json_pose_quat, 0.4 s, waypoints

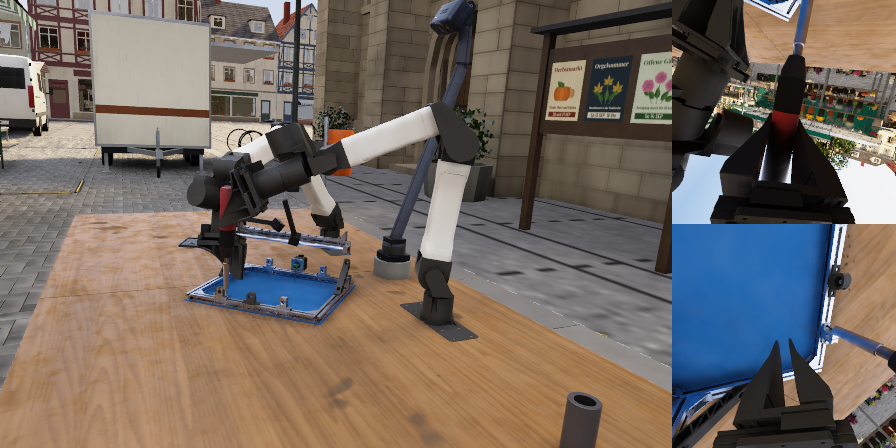R 421 39 46, 12 31 -94, 45 83 33, 13. L 462 106 185, 82 -40 -40, 44 90 0, 31. Camera 655 1112 408, -39 -90 -21, -92 39 5
{"right": {"position": [0.421, 0.039, 0.046], "rotation": [0.021, 0.240, 0.956, 0.168], "gripper": 0.013}, "left": {"position": [0.462, 0.106, 0.185], "rotation": [0.532, 0.188, 0.816, -0.123], "gripper": 0.031}}

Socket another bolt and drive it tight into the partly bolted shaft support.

{"right": {"position": [0.422, 0.039, 0.045], "rotation": [0.021, 0.240, 0.956, 0.169]}, "left": {"position": [0.463, 0.105, 0.180], "rotation": [0.527, 0.188, 0.820, -0.122], "gripper": 0.021}}
